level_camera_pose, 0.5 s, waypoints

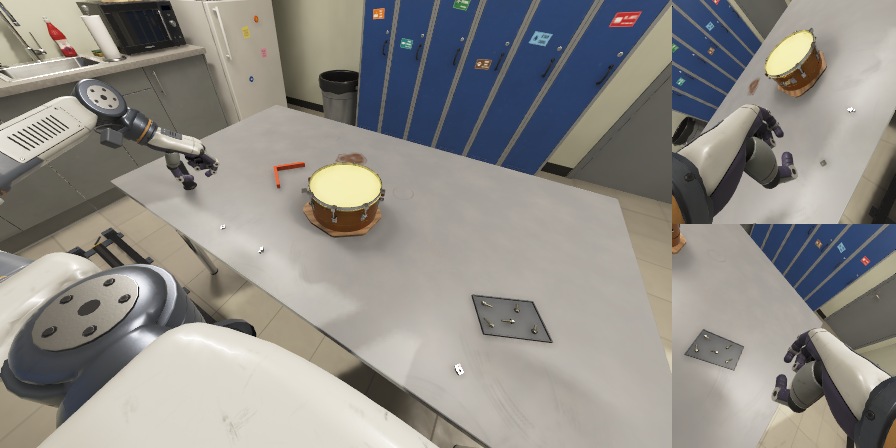R 511 290 95, 1 100 0, 30 -1 95, 11, tips 17 29 107, 17 66 108, 7 43 74, -10 40 66, -21 39 60. L -360 360 492, 0 100 -1, -89 -1 -45, 14, tips 18 -26 107, 18 -68 108, 6 -43 74, -10 -40 66, -22 -39 60. Base. Head 32 48. Camera 554, 0 74 67, 100 0 0
R628572274501600500530499595011t500500500i500500500m500500500r500500500l500500500 L410590373500600499411499455014t500500500i500500500m500500500r500500500l500500500 B500500500 E500500

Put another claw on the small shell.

R628573274502600500530499595011 L407636373500600500411500454014t499500499
